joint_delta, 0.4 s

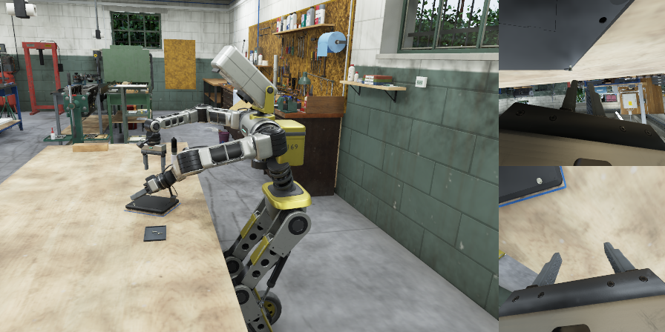R joints 92 54 -98 88 91 -84 -28, 490 -309 872, -1 -1 -100, 88 -47 0, 80. L joints 80 8 -112 89 14 -70 -92, 561 -37 830, 86 -9 -50, 26 93 27, 17. Torso joints 356. Base. Camera 400 1490 1395, -20 -94 -28, -98 20 2

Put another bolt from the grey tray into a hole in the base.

L544577585514813386378500 B500500500
